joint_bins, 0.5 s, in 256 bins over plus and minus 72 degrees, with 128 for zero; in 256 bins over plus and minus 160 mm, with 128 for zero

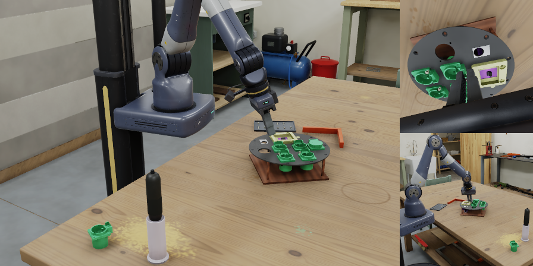R joints 30 33 101 24 37 -81, 467 -174 115, 29 11 -95, -53 84 -6, 6. Torso joints 467. Base. Camera 808 -1482 652, -37 85 -38, 92 39 -2

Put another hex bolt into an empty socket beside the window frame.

133 134 124 135 131 122 8 128 128 128 128
